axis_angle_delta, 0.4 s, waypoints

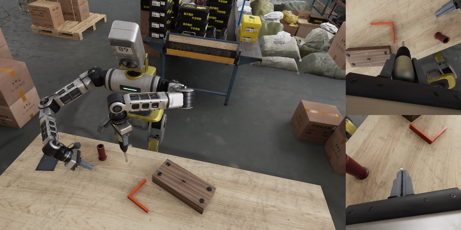R 460 -103 105, -19 69 -70, 84 48 25, 2. L 446 84 347, -7 2 -100, -63 -77 3, 36. Base. Camera 1074 384 1077, -75 -11 -65, -20 98 7

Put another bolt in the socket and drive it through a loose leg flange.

right position: 0.2 9.5 2.6; rotation: 0.60 0.77 -0.22 23.3; gripper: 0.0
left position: 0.0 -2.9 0.0; rotation: -0.27 -0.56 -0.78 5.8; gripper: 2.6
base: 0.0 0.0 0.0
